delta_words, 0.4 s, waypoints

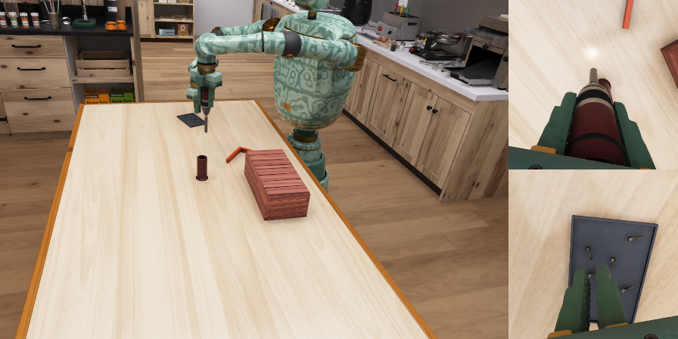R -228 753 1822, 0 100 0, -57 0 -82, 8. L -142 539 1383, 0 100 0, 87 0 -50, 34. Base. Camera 1575, 4 51 86, 100 -7 0

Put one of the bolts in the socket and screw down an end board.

R left 1 down 36 away 5 ccw 1 tipleft 1 open 1 L up 1 close 34 B500500500
